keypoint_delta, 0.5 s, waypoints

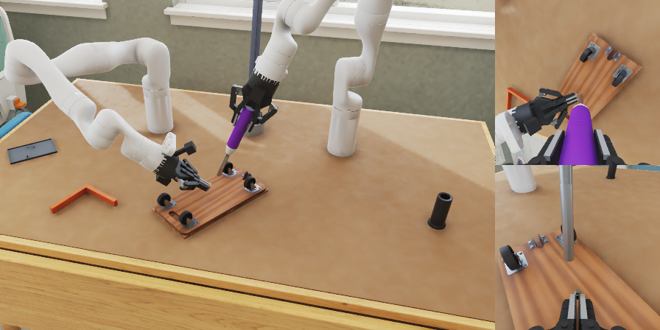R -128 803 1047, 76 64 9, 13 0 -99, 2. L -8 610 1073, -43 90 -6, 88 41 -23, 35. Camera 868, 0 57 82, 100 0 0

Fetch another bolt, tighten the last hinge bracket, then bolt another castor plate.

R503503501501499496500499505 L504512488478492499496495496
